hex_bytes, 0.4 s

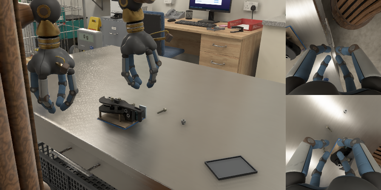R 7 364 1027, 17 98 -6, -80 10 -59, 44, tips 0 -32 179, 31 0 179, 0 32 178, -32 0 178. L -264 380 858, 0 100 0, -18 0 -98, 29, tips 0 24 179, 24 0 179, 0 -24 179, -23 1 179. Base. Camera 488, 0 37 93, 100 -1 0

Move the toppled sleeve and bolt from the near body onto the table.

5CB83A89A73767157F99180071B8008F88007FF8008EC7FF7138007FF7FB801800800800800DAE800800800800800800800800800800800800800800800
